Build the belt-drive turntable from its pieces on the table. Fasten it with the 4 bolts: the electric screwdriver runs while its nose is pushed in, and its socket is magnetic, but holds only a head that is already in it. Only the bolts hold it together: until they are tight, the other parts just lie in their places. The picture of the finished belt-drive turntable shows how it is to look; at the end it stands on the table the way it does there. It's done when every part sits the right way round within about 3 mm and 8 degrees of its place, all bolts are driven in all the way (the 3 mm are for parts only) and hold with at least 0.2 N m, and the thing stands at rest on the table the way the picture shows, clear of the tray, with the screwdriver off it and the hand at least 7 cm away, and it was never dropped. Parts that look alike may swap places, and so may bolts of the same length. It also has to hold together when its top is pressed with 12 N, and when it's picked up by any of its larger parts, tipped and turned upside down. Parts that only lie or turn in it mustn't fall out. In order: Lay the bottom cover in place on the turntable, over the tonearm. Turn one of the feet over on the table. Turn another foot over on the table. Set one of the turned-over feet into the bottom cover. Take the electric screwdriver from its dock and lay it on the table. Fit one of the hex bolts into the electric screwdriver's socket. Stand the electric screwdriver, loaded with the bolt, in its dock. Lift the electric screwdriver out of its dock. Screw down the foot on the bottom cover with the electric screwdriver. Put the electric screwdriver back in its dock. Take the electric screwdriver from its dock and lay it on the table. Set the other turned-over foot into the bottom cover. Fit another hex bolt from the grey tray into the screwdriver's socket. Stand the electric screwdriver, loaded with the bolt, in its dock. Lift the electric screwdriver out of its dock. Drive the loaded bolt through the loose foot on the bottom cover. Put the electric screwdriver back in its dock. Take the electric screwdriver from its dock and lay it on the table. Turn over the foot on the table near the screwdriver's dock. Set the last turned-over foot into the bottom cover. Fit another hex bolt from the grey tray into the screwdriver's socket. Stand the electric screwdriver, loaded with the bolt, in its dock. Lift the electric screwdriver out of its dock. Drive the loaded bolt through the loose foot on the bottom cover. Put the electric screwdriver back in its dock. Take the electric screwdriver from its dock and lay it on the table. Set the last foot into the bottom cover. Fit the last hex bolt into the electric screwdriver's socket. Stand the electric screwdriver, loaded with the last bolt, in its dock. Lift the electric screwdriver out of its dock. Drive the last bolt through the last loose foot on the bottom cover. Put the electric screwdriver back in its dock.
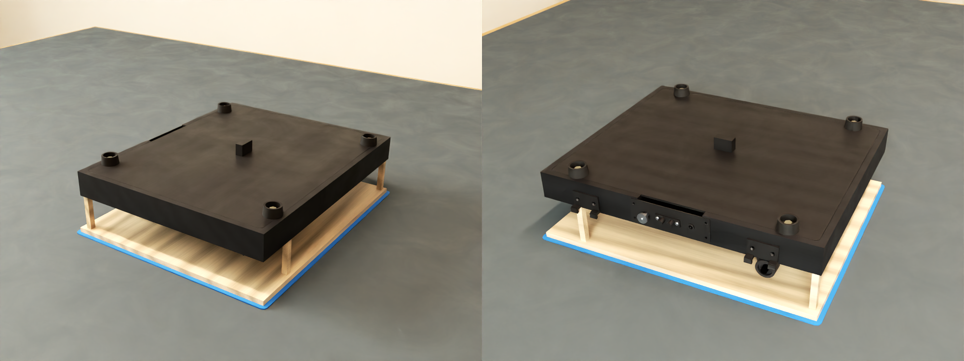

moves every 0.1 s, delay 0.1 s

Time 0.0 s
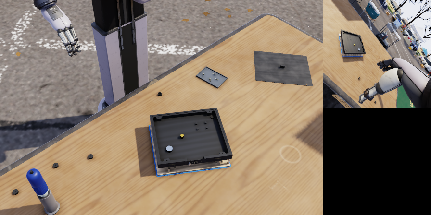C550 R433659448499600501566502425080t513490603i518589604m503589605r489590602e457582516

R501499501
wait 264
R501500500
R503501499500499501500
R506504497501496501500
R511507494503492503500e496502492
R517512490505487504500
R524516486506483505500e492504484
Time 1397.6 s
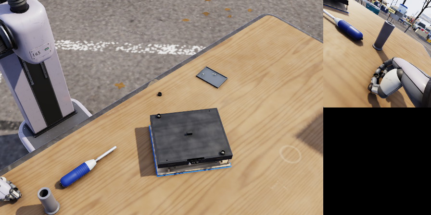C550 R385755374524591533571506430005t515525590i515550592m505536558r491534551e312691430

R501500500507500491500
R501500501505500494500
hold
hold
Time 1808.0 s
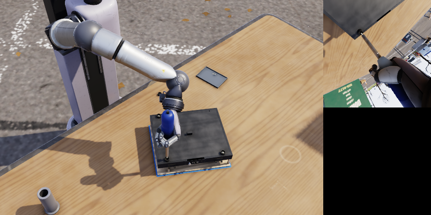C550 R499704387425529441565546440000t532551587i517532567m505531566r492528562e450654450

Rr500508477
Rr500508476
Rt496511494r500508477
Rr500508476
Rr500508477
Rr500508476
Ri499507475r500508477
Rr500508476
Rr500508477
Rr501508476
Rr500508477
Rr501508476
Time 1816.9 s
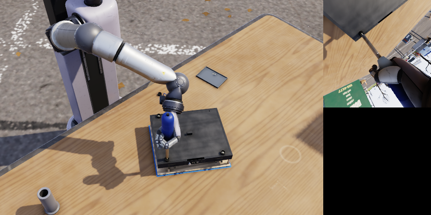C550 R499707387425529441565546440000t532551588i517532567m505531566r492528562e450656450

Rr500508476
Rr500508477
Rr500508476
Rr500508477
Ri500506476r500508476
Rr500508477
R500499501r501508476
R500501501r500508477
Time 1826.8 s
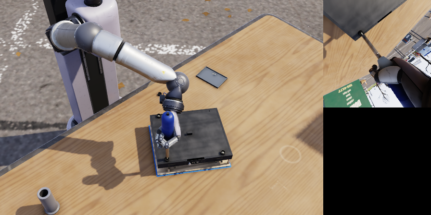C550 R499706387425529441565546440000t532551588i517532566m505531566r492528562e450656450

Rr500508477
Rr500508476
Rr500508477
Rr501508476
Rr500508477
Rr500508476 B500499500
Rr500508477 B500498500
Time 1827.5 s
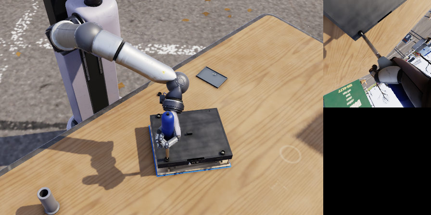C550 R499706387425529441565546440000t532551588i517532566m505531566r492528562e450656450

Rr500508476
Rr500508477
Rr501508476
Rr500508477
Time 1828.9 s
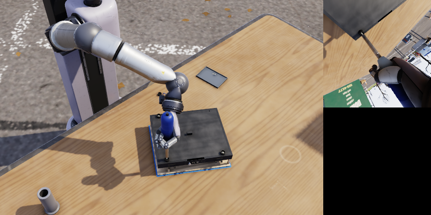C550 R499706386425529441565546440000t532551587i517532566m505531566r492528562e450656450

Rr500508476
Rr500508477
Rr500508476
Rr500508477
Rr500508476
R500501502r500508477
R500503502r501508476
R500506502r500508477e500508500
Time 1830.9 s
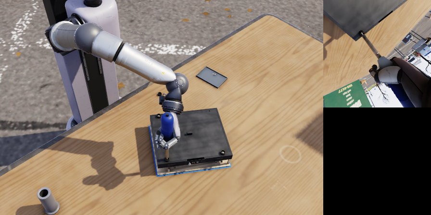C550 R499707386425529441565546440000t532551587i517532566m504531566r492528562e450657450

Rr500508476
Rr500508477
Rr501508476
Rr500508477
Rr500508476
Rr500508477
Rr500508476
Rr500508477
Rr501508476
Rr500508477
Rr500508476
Rr500508477
Rr501508476
Rr500508477
Rr500508476
Rr500508477
Rr500508476
Rr500508477
Rr501508476
Rr500508477
Rr500508476
Rr500508477
Rr500508476
Rr500508477
Rr501508476
Rr500508477
Rr501508476
Rr500508477
Rr500508476
Rr500508477
Rr500508476
Rr500508477
Rr500508476
Rr500508477
Rr500508476
Rr500508477
Rr501508476
Rr501508477
Rr501508476
Rr500508477
Rr500508476
Rr500508477
Rr500508476
Rr500508477
Rr500508476
Rr500508477
Rr500508476
Rr500508477
Rr500508476
Rr500508477
Rr500508476
Ri499507476r500508477
Rr500508476
Rr500508477
Rr501508476
Rr501508477
Rr501508476
Rr500508477
Ri500506476r500508476
Rr500508477
Rr500508476
Rr500508477
Rr500508476
Rr500508477
Rr500508476
R500499502r500508477
R500501502r500508476
R500503502r500508477
R500505502r501508476e500507500
R500498501r501508477e500500500
Rr501508476
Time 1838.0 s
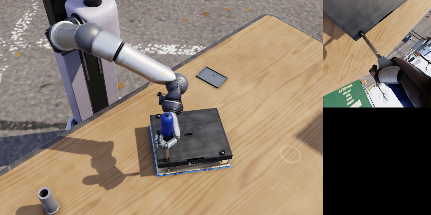C550 R499707387425529441566545440000t532551587i517532566m504531566r492528562e450657450

Rr500508477
Ri500506476r500508476
Rr500508477
Rr500508476
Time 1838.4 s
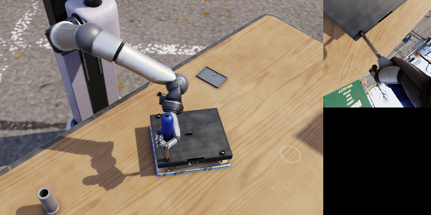C550 R499707386425529441565546440000t532551587i517532566m504531566r492528562e450657450

Rr500508477
Rr500508476
Rr500508477
Rr500508476
Rr500508477
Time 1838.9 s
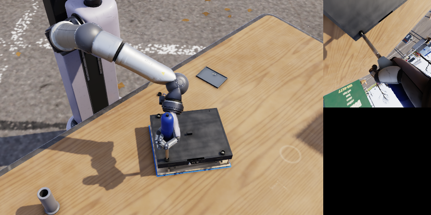C550 R499707386425529441565546440000t532551587i517532566m504531566r492528562e450657450

Rr500508476
Rr500508477
Rr501508476
Rr500508477
Rr500508476
Rr500508477
Rr501508476
Rr500508477
Rr500508476
Rr500508477
Rr500508476
Rr500508477
Rr501508476
Rr501508477
Rr501508476
Rr500508477
Rr500508476
Rr500508477
Rr500508476
Rr500508477
Rr500508476
Rr500508477
Rr500508476
Rr500508477
Rr500508476
Rr500508477
Rr500508476
Rr500508477
Rr501508476
Rr500508477
Rr501508476
Rr500508477
Rr500508476
Rr500508477
Rr500508476
Rr500508477
Ri501506476r500508476
Rr500508477
Rr501508476
Rm501504476r500508477
Ri500506476r500508476
Rr500508477
Rr500508476
Rr500508477
Rr501508476
Rr500508477
Rr500508476
Rr500508477
Rr500508476
Ri499506476r500508477
Rr501508476
Rr500508477
Rr501508476
Rr500508477
Rr500508476
Rr500508477
Rr500508476
Ri500506476r500508477
Rr500508476
Rr500508477
Rr501508476
Rr501508477
Rr501508476
Rr500508477
Rr500508476
Rr500508477
Rr500508476
Rr500508477
Rr500508476
Rr500508477
Rr500508476
Rr500508477
Rr500508476
Rr500508477
Rr500508476
Rr500508477
Rr501508476
Rr500508477
Rr501508476
Rr500508477
Rr500508476
Rr500508477
Rr500508476
Rr500508477
Rr500508476
Rr500508477
Rr501508476
Rr501508477
Rr501508476
Rr500508477
Rr500508476
Rr500508477
Rr500508476
Rr500508477
Rr500508476
Rr500508477
Rr500508476
Rr500508477
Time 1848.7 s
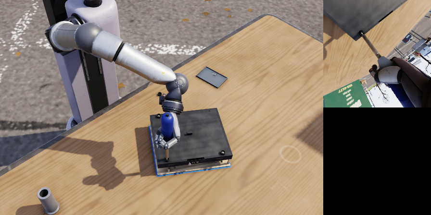C550 R499707386425529441565546440000t532551587i517532566m505531566r492528562e450657450

Rr500508476
Rr500508477
Rr500508476
Rr500508477
Rr501508476
Rr501508477
Rr501508476
Rr500508477
Rr500508476
Rr500508477
Rr500508476
R500497502r500508477
R500496502r500508476
R500495502r500508477
Rr500508476
Rr500508477
Rr500508476
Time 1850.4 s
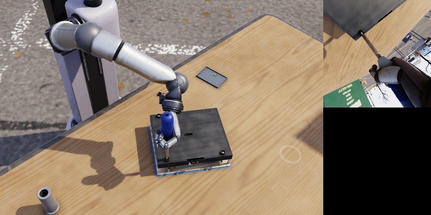C550 R499706386425529441565546440000t532551587i517532566m505531566r492528562e450656450

Rr500508477
Rr501508476
Rr500508477
Rr500508476
Rr500508477
Rr501508476
Rr500508477
Ri501506476r500508476
Rr500508477 B500499500
Rr501508476
Ri500506476r500508477
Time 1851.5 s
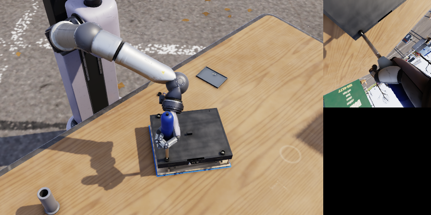C550 R499706386425529441565546440000t532551587i517532566m505531566r492528562e450656450

Rr500508476
Rr500508477
Rr500508476
Rr500508477
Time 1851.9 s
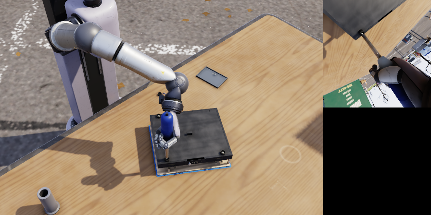C550 R499706386425529441565546440000t532551587i517532566m505531566r492528562e450656450

Rr500508476
Rr500508477
Rr501508476
Rr501508477
Rr501508476
Rr500508477
Ri499506476r500508476
Rr500508477
Rr500508476
Rr500508477
Rr500508476
Rr500508477
Rr500508476
R500500502r500508477
R500503502r500508476
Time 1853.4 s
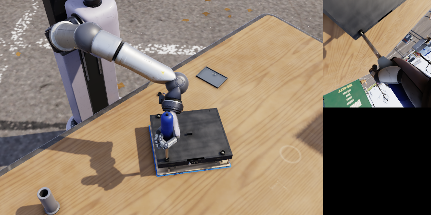C550 R499706386425529441565546440000t532551587i517532566m505531566r492528562e450656450

R500506502i500506476r500508477e500508500
R500507501r500508476
R500498502r500508477e500500500
R500497501r501508476
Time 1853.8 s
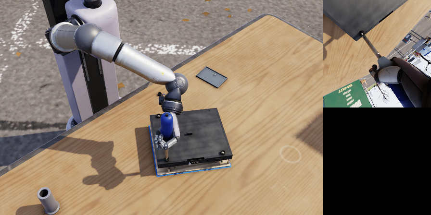C550 R499707387425529441566545440000t532551587i517532566m505531566r492528562e450658450

Rr501508477
Rr501508476
Rr500508477
Rr500508476
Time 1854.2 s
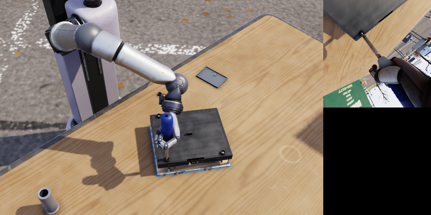C550 R499707386425529441566546440000t532551587i517532566m505531566r492528562e450657450

Rr500508477
Rr500508476
Rr500508477
Rr500508476
Rr500508477
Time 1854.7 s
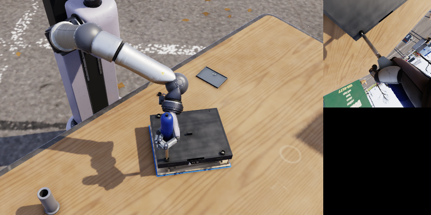C550 R499707386425529441565546440000t532551587i517532566m505531566r492528562e450657450

Rr500508476
Rr500508477
Rr500508476
Rr500508477
Rr501508476
Rr501508477
Rr501508476
Rr500508477
Rr500508476
Rr500508477
Rr500508476
Rr500508477
Rr500508476
Rr500508477
Rr500508476
Rr500508477
Rr500508476
Rr500508477
Rr501508476
Rr500508477
Rr500508476
Rr500508477
Rr501508476
Rr500508477
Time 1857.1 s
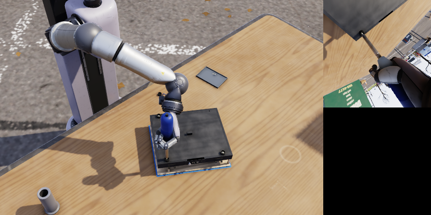C550 R499707386425529441565546440000t532551587i517532566m505531566r492528562e450657450

Rr500508476
Rr500508477
Rr501508476
Rr500508477
Rr500508476
Rr500508477
Rr501508476
Rr500508477
Rr500508476
Rr500508477
Rr501508476
Rr500508477
Ri501506476r500508476
Rr500508477
Rr500508476
Ri500506476r500508477
Rr501508476
Rr500508477
Rr501508476
Rr500508477
Rr500508476
Rr500508477
Rr500508476
Rr500508477
Rr500508476
Rr500508477
Rr500508476
Ri499506476r500508477
Rr501508476
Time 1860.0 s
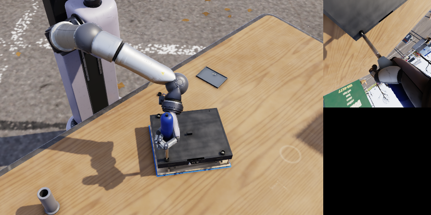C550 R499707386425529441565546440000t532551587i517532566m505531566r492528562e450657450

Rr501508477
Rr501508476
Rr500508477
Rr500508476
Rr500508477
Ri500506476r500508476
Rr500508477
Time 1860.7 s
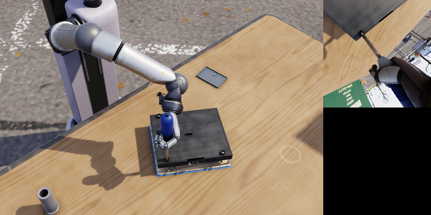C550 R499707386425529441565546440000t532551587i517532566m505531566r492528562e450657450

Rr500508476
Rr500508477
Rr500508476
Rr500508477
Rr500508476
Rr500508477
Rr501508476
Rr501508477
Rr501508476
Rr500508477
Rr500508476
Rr500508477
Rr500508476
Rr500508477
Rm500504476r500508476
Rr500508477
Rr500508476
Rr500508477
Rr500508476
Rm501504476r500508477
Rr501508476
Rr501508477
Rr501508476
Rr500508477
Rt496511494r500508476
Rm501504476r500508477
Rr500508476
Rr500508477
Rr500508476
Rr500508477
Rr500508476
Rm502504476r500508477
Rr501508476
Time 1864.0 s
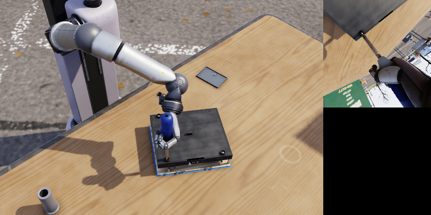C550 R499707386425529441565546440000t532551588i517532566m504531566r492528562e450657450

Rr500508477
Rr500508476
Rr500508477
Rr500508476
Rm501504476r500508477
Rr501508476
Rr501508477
Rt497511493r501508476
Rr500508477
Rr500508476
Rr500508477
Ri501506476r500508476
Rm500504476r500508477
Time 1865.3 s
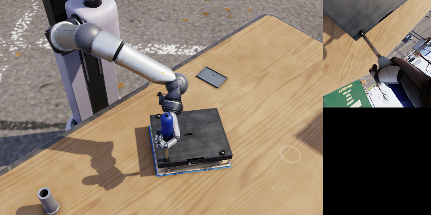C550 R499707386425529441565546440000t532551587i517532566m505531566r492528562e450657450

Rr500508476
Ri500506476r500508477
Rr500508476
Rr500508477
Rr500508476
Rm501504476r500508477
Rr500508476
Rt496511494r500508477
Rr500508476
Rr500508477
Rr500508476
Rr500508477
Rr501508476
Ri499506476r500508477
R500499501r501508476
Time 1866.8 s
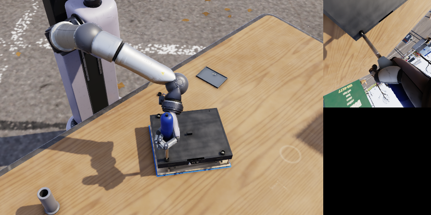C550 R499707386425529441565546440000t532551587i517532566m504531566r492528562e450657450

R500499500r500508477
R500499499r500508476
Rm502504476r500508477
R501499500r500508476
